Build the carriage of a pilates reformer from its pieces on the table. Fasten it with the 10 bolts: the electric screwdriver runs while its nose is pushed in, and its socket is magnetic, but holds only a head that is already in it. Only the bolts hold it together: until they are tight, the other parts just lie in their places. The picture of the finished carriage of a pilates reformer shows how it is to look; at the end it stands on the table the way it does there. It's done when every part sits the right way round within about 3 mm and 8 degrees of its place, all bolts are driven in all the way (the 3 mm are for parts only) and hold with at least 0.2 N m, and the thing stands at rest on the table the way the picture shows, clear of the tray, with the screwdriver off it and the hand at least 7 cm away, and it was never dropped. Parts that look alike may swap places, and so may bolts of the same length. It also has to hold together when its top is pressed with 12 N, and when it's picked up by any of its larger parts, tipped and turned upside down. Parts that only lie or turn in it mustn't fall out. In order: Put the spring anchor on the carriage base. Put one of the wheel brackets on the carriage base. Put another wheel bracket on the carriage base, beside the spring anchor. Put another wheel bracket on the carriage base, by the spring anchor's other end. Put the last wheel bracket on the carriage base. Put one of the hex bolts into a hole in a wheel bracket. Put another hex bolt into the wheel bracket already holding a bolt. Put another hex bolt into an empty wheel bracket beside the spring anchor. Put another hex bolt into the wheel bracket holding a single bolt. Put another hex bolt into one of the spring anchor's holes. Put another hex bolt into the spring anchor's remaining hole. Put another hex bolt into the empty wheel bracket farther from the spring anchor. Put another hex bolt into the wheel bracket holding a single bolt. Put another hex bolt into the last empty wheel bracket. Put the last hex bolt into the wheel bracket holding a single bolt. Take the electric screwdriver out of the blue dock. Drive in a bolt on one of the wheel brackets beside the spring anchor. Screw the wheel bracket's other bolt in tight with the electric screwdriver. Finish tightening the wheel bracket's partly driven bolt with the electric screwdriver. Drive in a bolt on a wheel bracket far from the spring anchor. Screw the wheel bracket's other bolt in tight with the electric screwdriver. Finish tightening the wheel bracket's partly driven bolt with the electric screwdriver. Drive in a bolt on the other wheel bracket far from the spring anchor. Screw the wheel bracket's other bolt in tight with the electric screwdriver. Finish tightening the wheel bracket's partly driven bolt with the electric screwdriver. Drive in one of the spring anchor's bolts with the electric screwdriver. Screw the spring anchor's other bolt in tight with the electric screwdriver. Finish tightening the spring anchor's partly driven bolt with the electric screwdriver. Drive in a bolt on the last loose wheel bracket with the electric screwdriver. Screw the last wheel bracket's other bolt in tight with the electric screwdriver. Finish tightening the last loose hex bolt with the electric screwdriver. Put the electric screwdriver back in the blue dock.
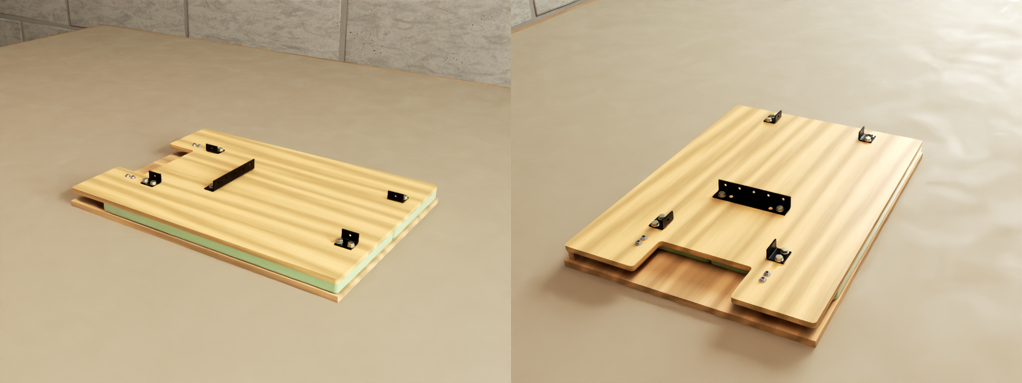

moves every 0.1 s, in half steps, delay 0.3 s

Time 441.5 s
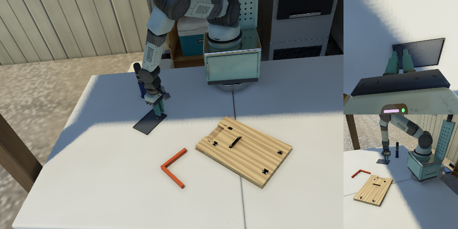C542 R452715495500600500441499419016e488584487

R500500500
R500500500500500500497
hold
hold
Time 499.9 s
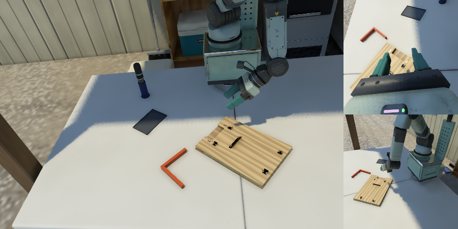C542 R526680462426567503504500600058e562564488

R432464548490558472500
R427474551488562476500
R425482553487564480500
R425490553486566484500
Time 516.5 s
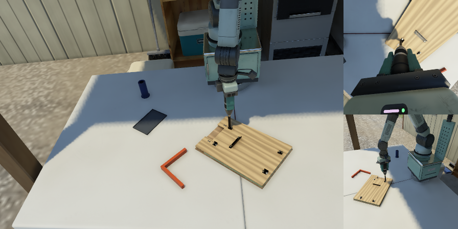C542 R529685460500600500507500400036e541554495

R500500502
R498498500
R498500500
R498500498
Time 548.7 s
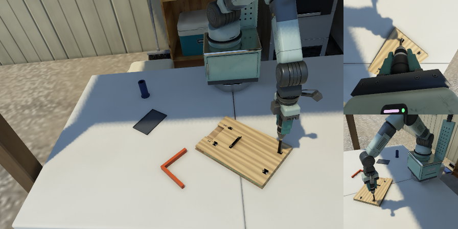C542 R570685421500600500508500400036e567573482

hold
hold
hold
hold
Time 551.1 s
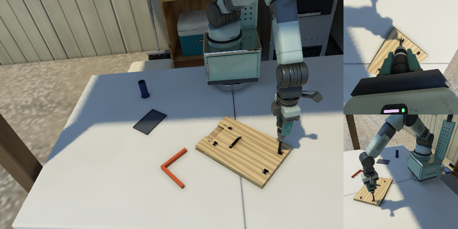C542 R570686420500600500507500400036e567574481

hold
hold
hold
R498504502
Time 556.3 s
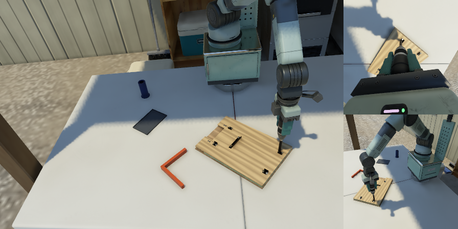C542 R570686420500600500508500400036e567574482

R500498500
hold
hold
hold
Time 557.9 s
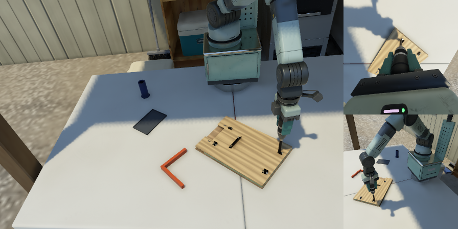C542 R570686420500600500508500400036e567573482

R510502489
R512506490
R507506495
R502504498
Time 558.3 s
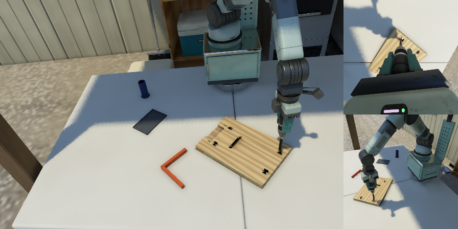C542 R570683420500600500507500400036e567572483

R500502500
R498500498
R497498493
R497500491
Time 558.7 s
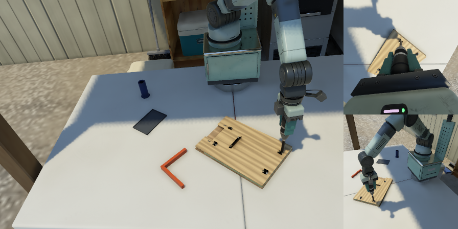C542 R572685418500600500507500400036e568574481

R503502494
R506500499
R506496501
hold
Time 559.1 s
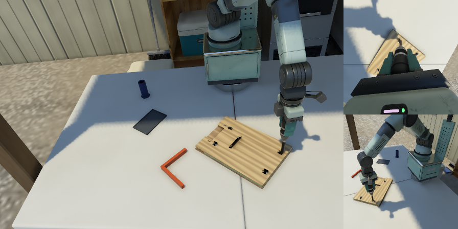C542 R571685417500600500508500400036e568575481

R498500500
R495504503
R496504510
hold
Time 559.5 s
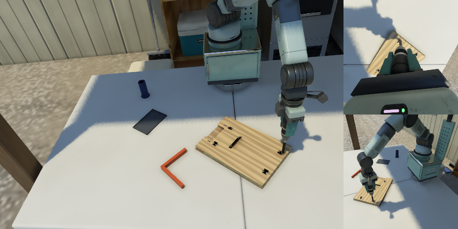C542 R572685417500600500507500400036e568575481

R502502502
R502500498
R502500502
R501498506
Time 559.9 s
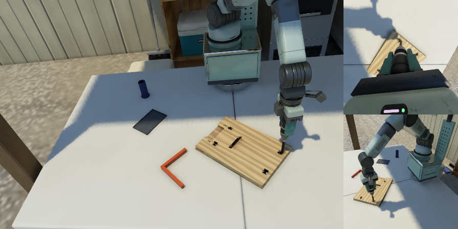C542 R572685418500600500508500400036e568574481

R503498507
R502498500
R499500496
R497498493
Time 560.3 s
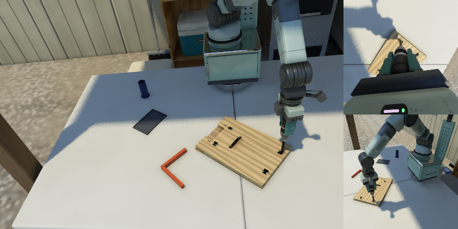C542 R572685419500600500507500400036e568574482

hold
hold
hold
hold
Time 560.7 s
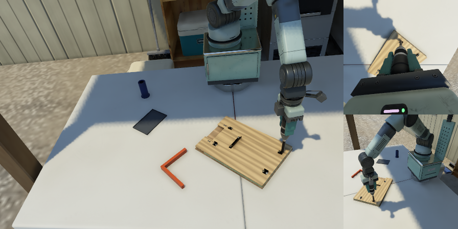C542 R572685419500600500508500400036e568575481

hold
hold
hold
hold
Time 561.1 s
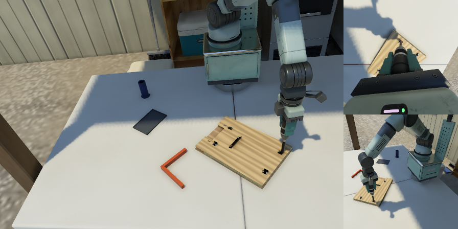C542 R572685418500600500508500400036e568575481

hold
hold
hold
hold
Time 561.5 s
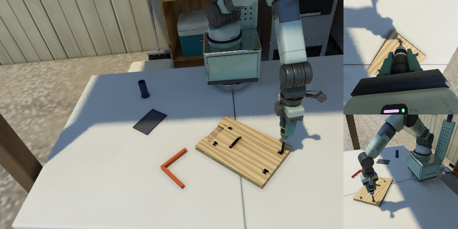C542 R572685418500600500507500400036e568575481

hold
R500502498
R500506498
R500506500
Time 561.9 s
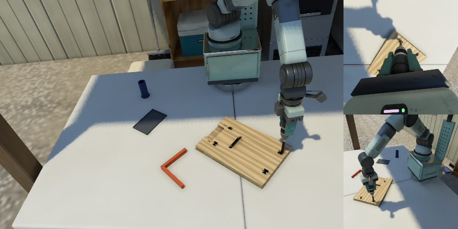C542 R572685418500600500508500400036e568575481

R500506500
R500508500
R500510500
R502510502
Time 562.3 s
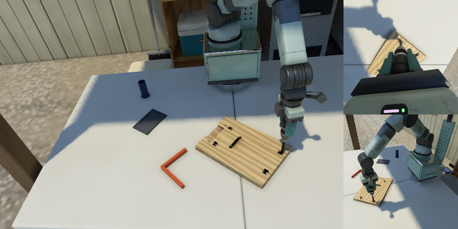C542 R572686418500600501508501400036e568575481

R502510502
hold
hold
hold
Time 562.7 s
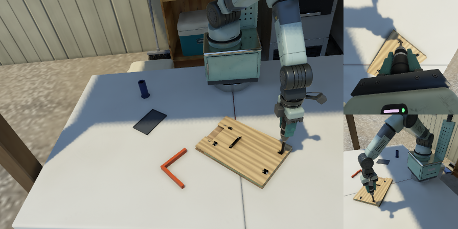C542 R572686418500600500507501400036e568576481

hold
hold
R500508500
hold
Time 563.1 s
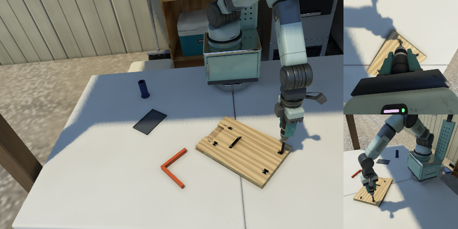C542 R572687418500600500507500400036e568576481

hold
hold
hold
hold
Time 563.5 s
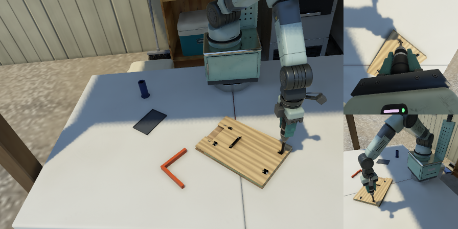C542 R572687418500600501508501400036e568576481

hold
hold
hold
hold
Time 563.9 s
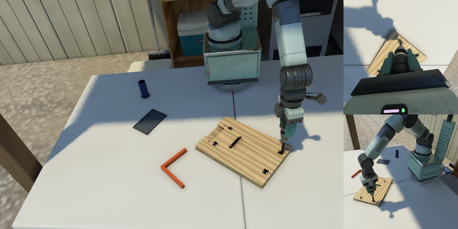C542 R572687418500600501508501400036e568576480

hold
hold
hold
hold
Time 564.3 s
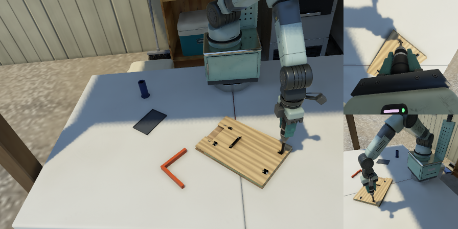C542 R572687418500600500508501400036e568576480

hold
hold
hold
hold
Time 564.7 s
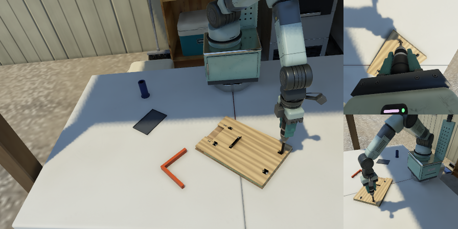C542 R572687418500600500508500400036e568576480

hold
hold
hold
hold
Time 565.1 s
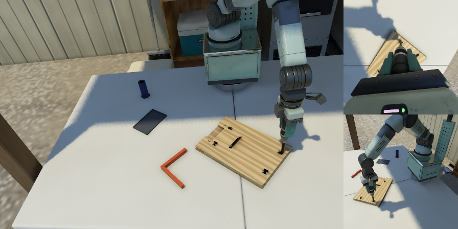C542 R572687418500600500508500400036e568576480

hold
hold
hold
hold
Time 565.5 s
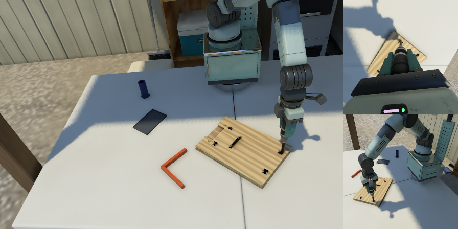C542 R572687418500600500508500400036e568576480

hold
hold
hold
hold
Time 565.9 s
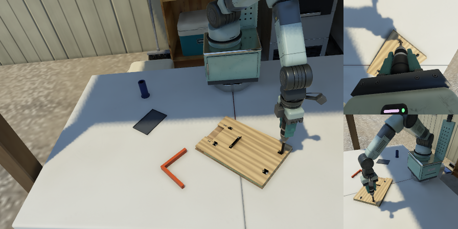C542 R572687418500600500508500400036e568576480

R500498500498496500500
R500488500498490500500
R500486498500490500500
R500488498
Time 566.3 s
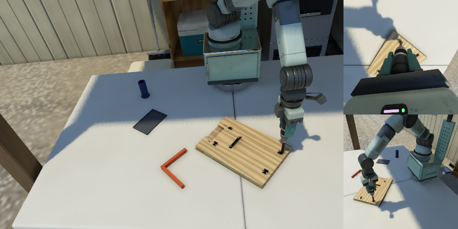C542 R572687418500600500508500400036e568576480

hold
hold
hold
hold
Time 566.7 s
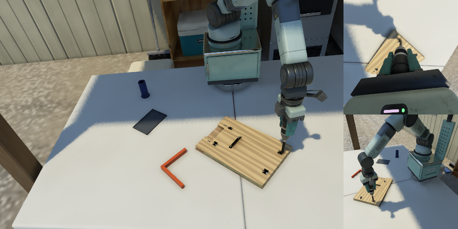C542 R572685418500600500513500401036e568575481

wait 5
R500492500
R500484500
R495486505
R488496510
R488504510
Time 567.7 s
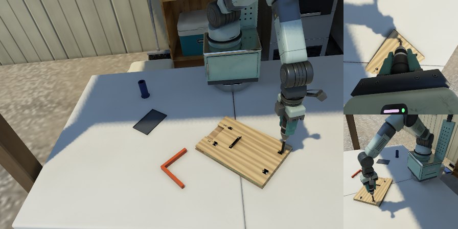C542 R572684418500600500513500401036e568574482

R493506507
R498506502
R500508498
R500506498
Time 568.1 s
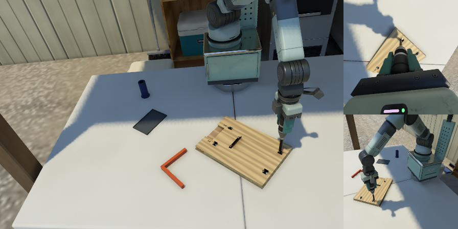C542 R570684420500600500513500401036e567573482

R500504502
R500508502
R500508502
R500508502
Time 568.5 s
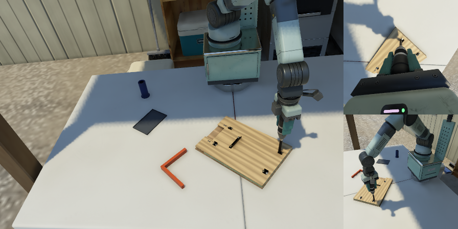C542 R570685420500600500513500401036e567573482

R502510502
R502510500
R500510500
hold
